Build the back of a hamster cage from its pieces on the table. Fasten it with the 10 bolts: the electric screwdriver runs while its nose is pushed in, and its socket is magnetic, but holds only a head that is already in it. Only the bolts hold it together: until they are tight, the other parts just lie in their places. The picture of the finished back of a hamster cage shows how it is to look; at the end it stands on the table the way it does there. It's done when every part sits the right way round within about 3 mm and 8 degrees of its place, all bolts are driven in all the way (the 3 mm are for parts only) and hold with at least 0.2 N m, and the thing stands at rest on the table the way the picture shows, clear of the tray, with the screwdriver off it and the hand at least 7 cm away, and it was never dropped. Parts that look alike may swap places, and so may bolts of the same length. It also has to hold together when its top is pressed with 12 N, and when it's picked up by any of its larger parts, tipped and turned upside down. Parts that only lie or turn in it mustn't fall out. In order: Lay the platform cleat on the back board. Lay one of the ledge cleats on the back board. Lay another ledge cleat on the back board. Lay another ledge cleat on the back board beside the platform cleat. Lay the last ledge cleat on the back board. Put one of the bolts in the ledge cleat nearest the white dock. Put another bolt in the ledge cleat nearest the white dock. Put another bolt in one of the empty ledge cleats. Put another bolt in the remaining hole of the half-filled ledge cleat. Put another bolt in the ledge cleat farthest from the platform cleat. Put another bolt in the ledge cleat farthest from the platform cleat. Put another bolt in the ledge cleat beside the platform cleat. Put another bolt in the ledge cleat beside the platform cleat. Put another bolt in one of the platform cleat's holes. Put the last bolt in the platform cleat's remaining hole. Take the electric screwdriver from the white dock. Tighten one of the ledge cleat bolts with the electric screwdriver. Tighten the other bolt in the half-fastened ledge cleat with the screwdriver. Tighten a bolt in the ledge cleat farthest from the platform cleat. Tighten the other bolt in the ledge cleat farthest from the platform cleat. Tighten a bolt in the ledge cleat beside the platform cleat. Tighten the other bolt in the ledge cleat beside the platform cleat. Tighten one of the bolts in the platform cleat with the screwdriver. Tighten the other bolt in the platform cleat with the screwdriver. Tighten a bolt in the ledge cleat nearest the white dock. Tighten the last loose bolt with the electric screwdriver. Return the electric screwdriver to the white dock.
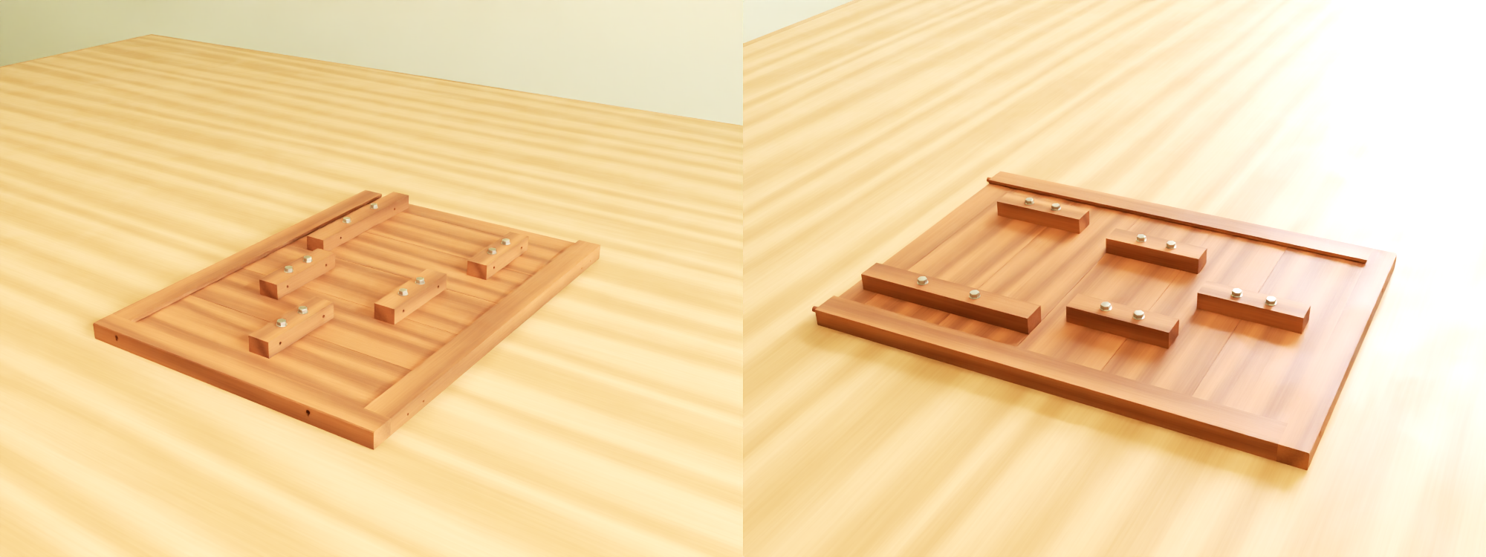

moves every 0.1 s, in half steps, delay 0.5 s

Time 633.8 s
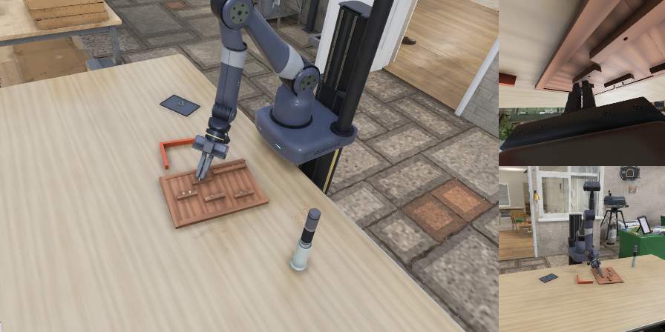C543 R474708459470575440594513470006e494580495

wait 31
R502500500500498500514
R502500502500498500507
R500500502
hold
hold
hold
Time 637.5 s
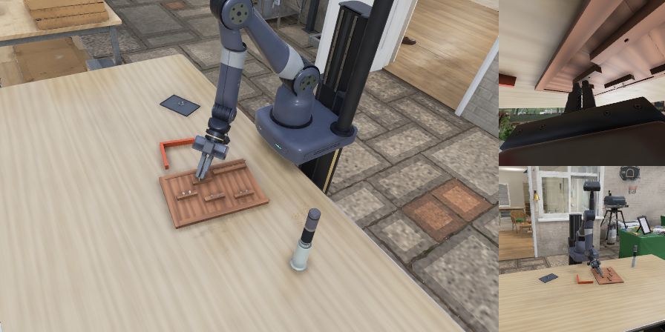C543 R474709459470575440594513470006e494581495

hold
hold
hold
hold
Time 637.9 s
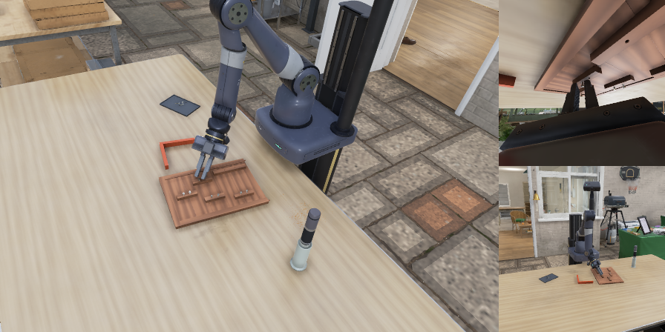C543 R474709459471575440595513471013e493581495

hold
hold
hold
hold
